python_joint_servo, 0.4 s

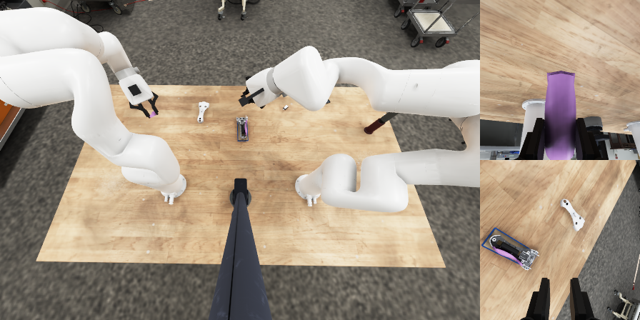R joints 74 -40 -31 153 -25 27 -71, 351 -27 293, 34 52 -79, 62 51 60, 20. L joints 4 10 -27 117 9 92 3, 376 427 165, -53 -33 -79, 51 -86 2, 30. Camera -104 1 782, 36 0 -93, 1 -100 0
right.servo_j([1.299, -0.707, -0.535, 2.668, -0.436, 0.474, -1.235])
right.gripper.move(0.020)
left.servo_j([0.078, 0.180, -0.479, 2.051, 0.163, 1.599, 0.050])
left.gripper.move(0.030)

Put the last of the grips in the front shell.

right.servo_j([1.301, -0.703, -0.540, 2.668, -0.436, 0.468, -1.238])
left.servo_j([0.107, 0.228, -0.357, 1.999, 0.294, 1.774, -0.259])
left.gripper.move(0.020)
